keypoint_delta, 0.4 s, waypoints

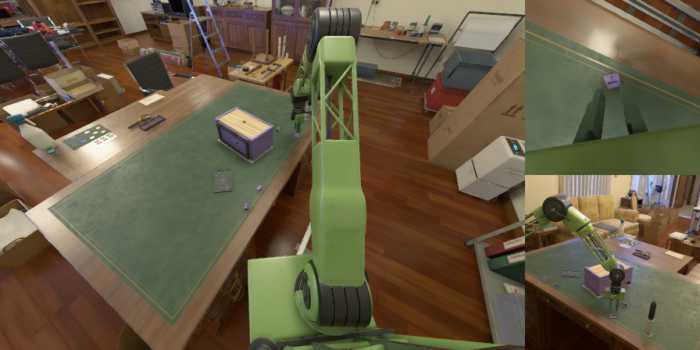R 227 692 958, 10 99 1, 14 0 -99, 26. Base. Head -5 50. Camera 737, 0 77 64, 100 0 0

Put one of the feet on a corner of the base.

R510540502477502496476502496
